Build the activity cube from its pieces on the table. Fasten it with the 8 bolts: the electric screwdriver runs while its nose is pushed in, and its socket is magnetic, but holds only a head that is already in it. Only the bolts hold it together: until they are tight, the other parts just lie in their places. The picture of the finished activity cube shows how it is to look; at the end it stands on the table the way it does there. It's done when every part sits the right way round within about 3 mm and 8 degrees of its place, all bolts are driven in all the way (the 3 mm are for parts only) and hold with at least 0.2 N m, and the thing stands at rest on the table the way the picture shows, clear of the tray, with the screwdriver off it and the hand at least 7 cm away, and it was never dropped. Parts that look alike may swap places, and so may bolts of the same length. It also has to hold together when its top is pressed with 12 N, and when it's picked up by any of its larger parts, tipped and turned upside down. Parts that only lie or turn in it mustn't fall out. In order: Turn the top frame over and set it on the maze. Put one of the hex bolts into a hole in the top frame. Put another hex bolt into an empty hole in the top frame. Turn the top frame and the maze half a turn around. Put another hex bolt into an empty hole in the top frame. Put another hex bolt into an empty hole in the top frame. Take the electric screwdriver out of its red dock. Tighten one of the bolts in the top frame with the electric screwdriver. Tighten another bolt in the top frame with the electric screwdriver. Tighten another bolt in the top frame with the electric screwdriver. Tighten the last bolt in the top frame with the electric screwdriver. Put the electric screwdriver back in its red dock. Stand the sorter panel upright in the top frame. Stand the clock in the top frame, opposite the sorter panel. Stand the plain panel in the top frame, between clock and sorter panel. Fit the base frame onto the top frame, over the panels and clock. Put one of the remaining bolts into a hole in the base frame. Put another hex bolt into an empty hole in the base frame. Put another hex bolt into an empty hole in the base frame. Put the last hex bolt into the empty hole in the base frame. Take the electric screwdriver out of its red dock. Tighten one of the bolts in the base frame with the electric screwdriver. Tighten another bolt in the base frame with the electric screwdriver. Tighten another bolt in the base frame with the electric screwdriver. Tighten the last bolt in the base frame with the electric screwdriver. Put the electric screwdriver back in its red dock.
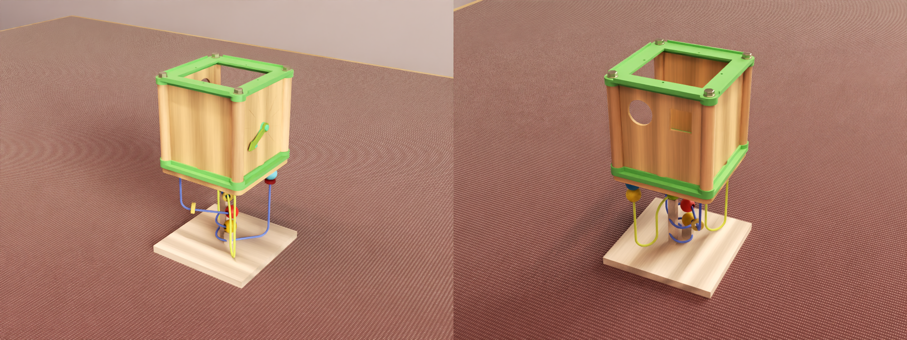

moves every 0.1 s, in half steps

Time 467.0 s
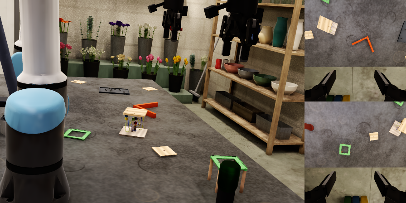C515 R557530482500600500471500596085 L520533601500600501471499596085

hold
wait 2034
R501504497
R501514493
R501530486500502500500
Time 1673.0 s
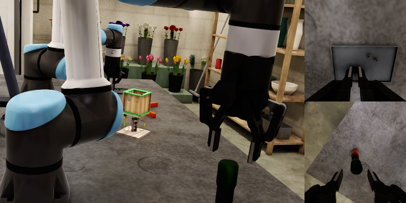C515 R541556388500600500416500554059 L458607682499600500599501514012

hold
L501502502500498500488
hold
hold
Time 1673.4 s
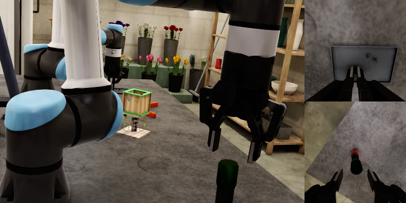C515 R541556388500600500416500554059 L459606683499600500599501515006

hold
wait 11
L497500499
L497494499
L499482498
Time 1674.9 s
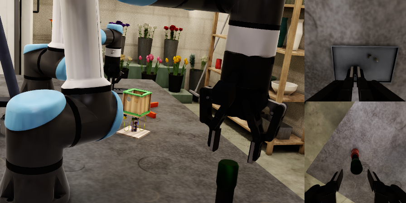C515 R541556388500600500416500554059 L458606683499600500599501515006

L502470495500496500500
L505462484497488499500
L507458467490474499500
L510460451486462499500
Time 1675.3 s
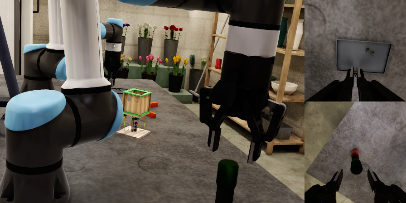C515 R541556388500600500416500554059 L459599679500600497597500525006

L514460438483450498500
L516464428478444498500
L513466423476442502500
L514466420474440503500
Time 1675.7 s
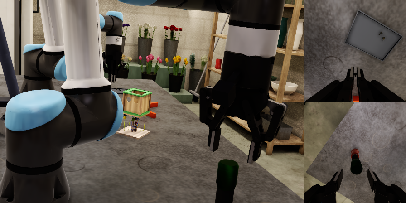C515 R541556388500600500416500554059 L462591664505599485579505560006

L514466420475440504500
L514466420473440508500
L513466418472440511500
L512466416472440511500
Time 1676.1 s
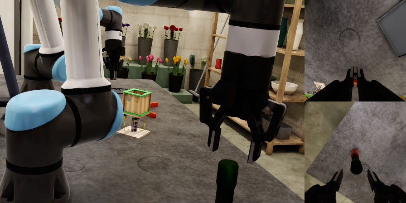C515 R541556388500600500416500554059 L464583646509595471545522587006

L514468420471442513500
L514468420470444516500
L515470422468446517500
L516470421469446519500
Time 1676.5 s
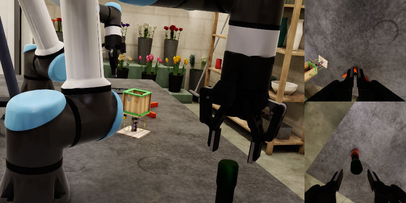C515 R541556388500600500416500554059 L467576629514590458502542591006

L515472419468446522500
L514472417467448523500
L515474415466448525500
L518476415466450525500
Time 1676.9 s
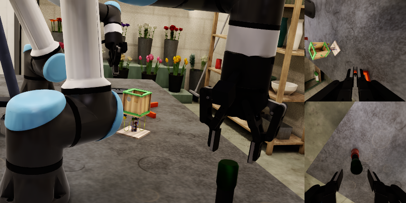C515 R541556388500600500416500554059 L470571611518582446460557572006

L516476416467452527500
L513474418466454530500
L513474418464454531500
L515476415463454533500
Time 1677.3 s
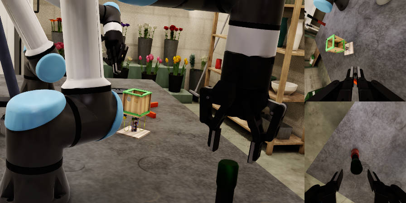C515 R541556388500600500416500554059 L473565593522573435427556538006

L518480415463458533500
L519480417463460536500
L519480417462460539500
L518482415462462539500
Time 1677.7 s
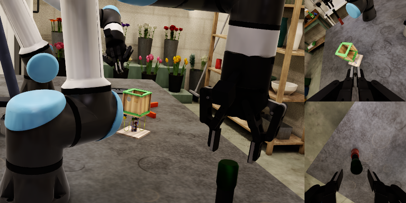C515 R541556388500600500416500554059 L477561575524562425407537500006

L516486416463466536500
L515492419464470535500
L515502423469474531500
L516510432474482523500
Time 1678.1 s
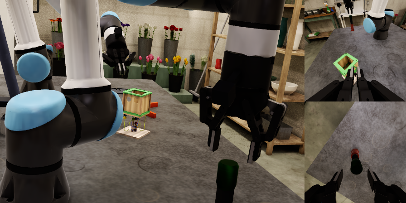C515 R541556388500600500416500554059 L481559558528551418404509473006

L514520442483490514500
L515530451
L514530458
L511528467
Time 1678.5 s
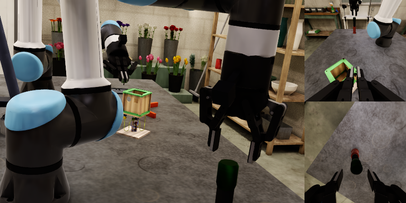C515 R541556388500600500416500554059 L484564547529547417405500468006

L507520476497500499500
L506512486
hold
L502504499
